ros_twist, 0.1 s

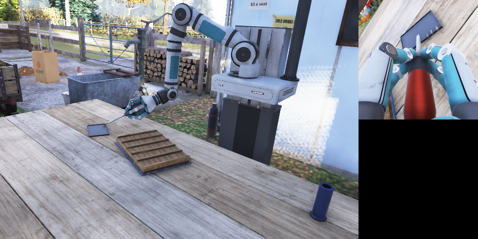R 380 -465 840, 82 -42 -39, -31 24 -92, 20, tips 0 -19 145, 18 -6 145, 10 14 145, -10 14 145, -17 -6 146. Base. Camera 1223 552 1293, -73 -59 -34, -64 77 5

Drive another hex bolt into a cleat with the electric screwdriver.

twist: {linear: {x: -0.003, y: -0.002, z: 0.009}, angular: {x: 0.00, y: 0.00, z: 0.00}}
gripper: {position: 0.005}
thumb: {thumb_x: 0.000, thumb_y: 0.000, thumb_z: 0.000}
index: {index_x: 0.000, index_y: 0.000, index_z: 0.000}
middle: {middle_x: 0.000, middle_y: 0.000, middle_z: 0.000}
ring: {ring_x: 0.000, ring_y: 0.000, ring_z: 0.000}
little: {little_x: 0.000, little_y: 0.000, little_z: 0.000}
cmd_vel: {linear: {x: 0.000, y: 0.000}, angular: {z: 0.00}}
